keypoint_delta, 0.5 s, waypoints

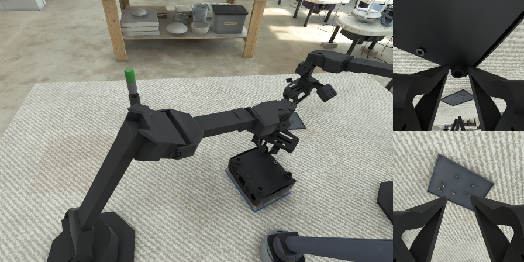R 395 536 655, 0 100 1, 81 0 58, 37. L 248 543 443, 16 96 22, -80 0 60, 29. Camera 625, 3 73 68, 100 -5 0

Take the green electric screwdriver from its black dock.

R495528489529501493464501506 L497472500496500501503500495
